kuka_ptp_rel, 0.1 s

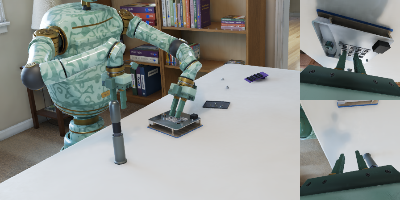R joints 85 53 -70 118 128 -124 16, 451 -237 923, -1 0 -100, 100 -2 -1, 33. L joints 74 19 -73 75 111 -83 -29, 541 -6 815, -9 -52 -85, 98 -19 0, 23. Torso joints 256. Base. Camera 1481 -1357 1476, -58 74 -34, 80 59 -8

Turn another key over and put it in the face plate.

R: PTP_REL {A1 0.04, A2 -0.03, A3 -0.03, A4 0.02, A5 0.02, A6 -0.02, A7 0.07}
L: PTP_REL {A1 0.40, A2 1.70, A3 0.06, A4 2.20, A5 0.27, A6 -0.36, A7 1.38}
